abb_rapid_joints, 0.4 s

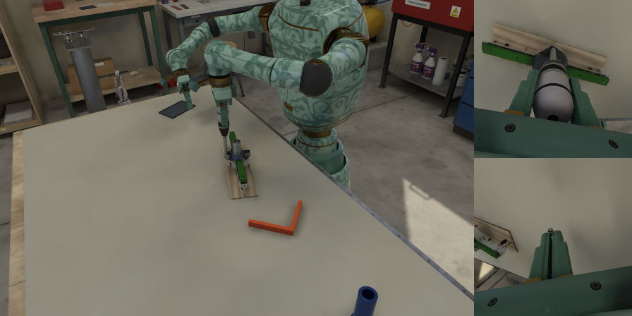R joints 79 61 -82 98 -89 68 16, 500 -227 82, 3 60 -80, -15 -79 -60, 2. L joints 107 38 -89 99 -123 115 8, 516 169 213, -1 0 -100, -26 -97 1, 36. Torso joints 255. Base. Camera 908 1126 779, -34 -75 -57, -90 44 -5
T_ROB_R: MoveAbsJ [78.5,61.1,-82.4,98.3,-88.7,68.1,15.5], vmax, fine, tool0;
T_ROB_R: g_MoveTo 1.6;
T_ROB_L: MoveAbsJ [106.7,37.5,-88.5,98.7,-123.0,115.3,8.5], vmax, fine, tool0;
T_ROB_L: g_MoveTo 36.1;
Set_torso [254.8];
Set_base [0.0,0.0,0.0];

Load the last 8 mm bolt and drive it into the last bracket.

T_ROB_R: MoveAbsJ [73.7,56.5,-77.4,96.9,-81.4,63.2,-14.7], vmax, fine, tool0;
T_ROB_R: g_MoveTo 0.0;
T_ROB_L: MoveAbsJ [106.2,37.6,-88.8,98.9,-123.5,114.8,8.8], vmax, fine, tool0;
T_ROB_L: g_MoveTo 0.9;
Set_base [0.0,-0.1,0.0];
